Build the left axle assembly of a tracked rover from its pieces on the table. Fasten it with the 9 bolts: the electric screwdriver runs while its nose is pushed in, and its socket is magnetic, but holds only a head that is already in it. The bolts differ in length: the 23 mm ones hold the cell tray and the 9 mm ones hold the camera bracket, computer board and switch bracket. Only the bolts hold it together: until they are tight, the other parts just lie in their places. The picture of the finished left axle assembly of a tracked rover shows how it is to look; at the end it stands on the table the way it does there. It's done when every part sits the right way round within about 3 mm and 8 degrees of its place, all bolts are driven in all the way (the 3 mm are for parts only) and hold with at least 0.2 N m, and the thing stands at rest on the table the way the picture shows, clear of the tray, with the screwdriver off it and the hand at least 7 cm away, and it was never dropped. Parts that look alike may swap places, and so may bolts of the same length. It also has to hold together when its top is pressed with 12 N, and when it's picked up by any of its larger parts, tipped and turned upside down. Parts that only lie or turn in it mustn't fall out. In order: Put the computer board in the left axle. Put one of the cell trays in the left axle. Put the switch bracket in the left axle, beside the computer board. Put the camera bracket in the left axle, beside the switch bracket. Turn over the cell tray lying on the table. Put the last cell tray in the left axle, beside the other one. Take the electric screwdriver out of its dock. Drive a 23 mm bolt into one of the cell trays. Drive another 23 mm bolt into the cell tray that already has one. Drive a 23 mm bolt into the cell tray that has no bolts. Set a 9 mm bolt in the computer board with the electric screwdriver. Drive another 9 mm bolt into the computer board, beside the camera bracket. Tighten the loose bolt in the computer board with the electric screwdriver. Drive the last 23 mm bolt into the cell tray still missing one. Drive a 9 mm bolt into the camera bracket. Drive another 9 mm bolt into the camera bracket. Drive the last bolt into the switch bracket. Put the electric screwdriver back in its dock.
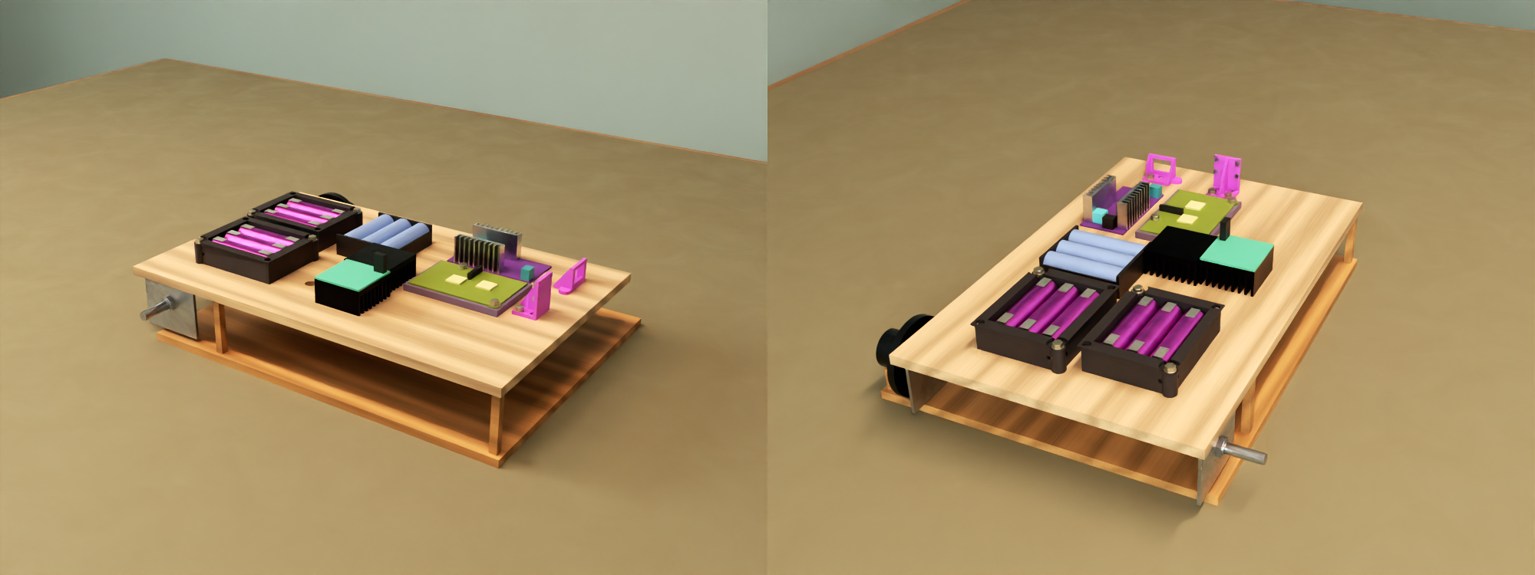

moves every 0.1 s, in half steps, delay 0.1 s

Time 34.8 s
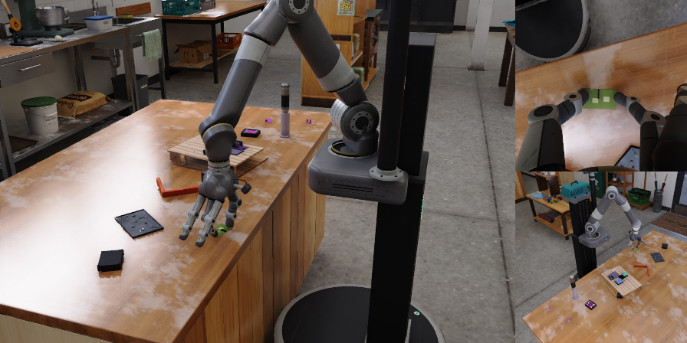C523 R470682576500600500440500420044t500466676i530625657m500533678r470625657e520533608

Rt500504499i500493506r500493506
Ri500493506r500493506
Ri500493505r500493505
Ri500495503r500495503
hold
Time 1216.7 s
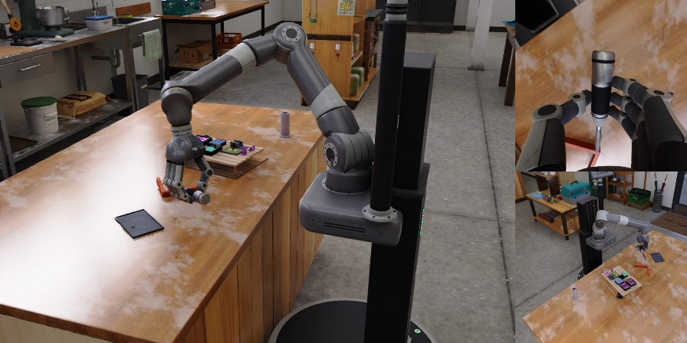C523 R447664597513598482418500443028t500473676i530524678m500524678r470524678e522568656

R504458546477524485500
R504460550477524487500
R507462554475526487500
R505462560475526489500t500526490
R503462562476524491500
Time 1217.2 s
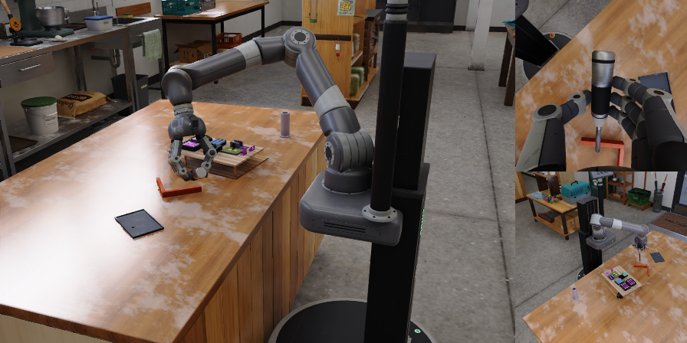C523 R449653610518588457407501464028t500473676i530524678m500524677r470524678e531573666

R505462560476524491500e536528536
R509464564474524491500
R513466569474524493500
R514466573474526495500
R516466575474526497500
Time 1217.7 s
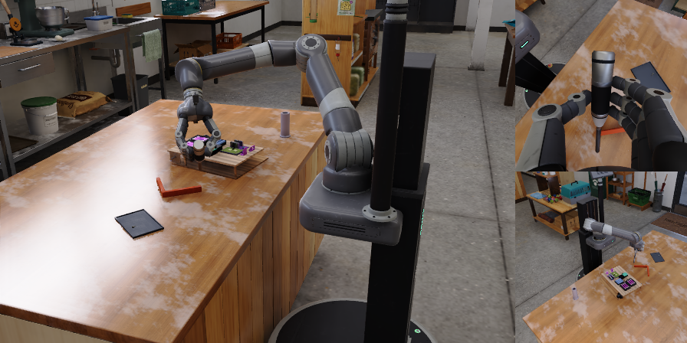C523 R450642627511574433401502487028t500473676i530524678m500524677r470524678e542580675

R518470579474524499500
R520476581474524499500e549538530
R522480581474524499500m500486495
R528478581474524501500
R532478583474526503500
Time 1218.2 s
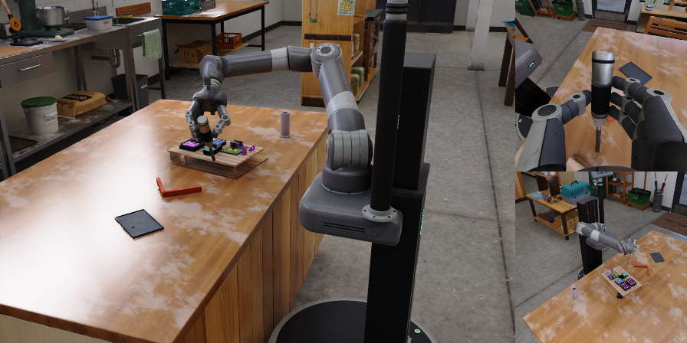C523 R455635649493555416401503510028t500473676i530524678m500524677r470524678e556588683

R534480584474526505500
R538482588474524505500e559546517
R542482588474524507500
R546484588474524509500
R548486584474526509500
